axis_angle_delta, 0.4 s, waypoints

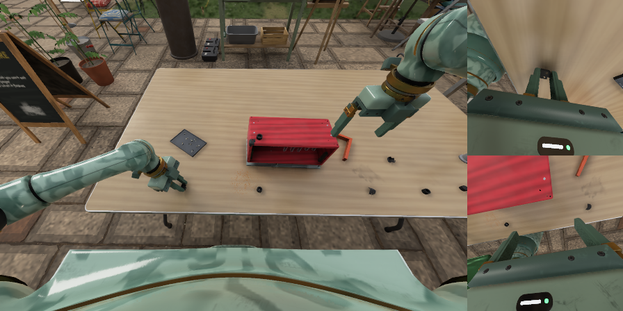R 420 -331 271, 0 0 -100, 0 -100 0, 110. L 367 196 25, -7 -36 -93, 98 -18 0, 20. Base. Head 0 57. Camera 142 0 584, 54 0 -84, 0 -100 0

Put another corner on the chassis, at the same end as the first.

right position: 0.0 0.0 0.0
left position: 0.0 -0.3 0.2; rotation: 0.99 -0.17 0.00 27.8; gripper: 1.9
base: 0.0 0.0 0.0
